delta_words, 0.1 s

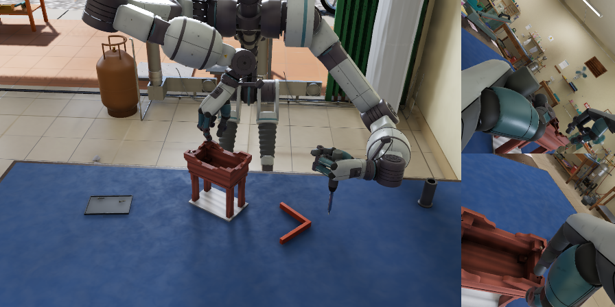R -53 809 1342, -4 100 2, -80 -2 -60, 9, tips 21 37 153, 24 79 155, 8 54 93. L 251 820 1234, -82 -3 58, 57 7 82, 0, tips 47 -80 125, 30 -52 80, 8 -50 81. Base. Camera 1803, 0 55 83, 100 0 0

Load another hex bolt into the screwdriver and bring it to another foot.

R right 6 down 12 near 8 tipleft 1 close 1t500500500i500500500m500500500 L right 1 up 3 tipaway 0t496492494i502497490m499498496 B500500500
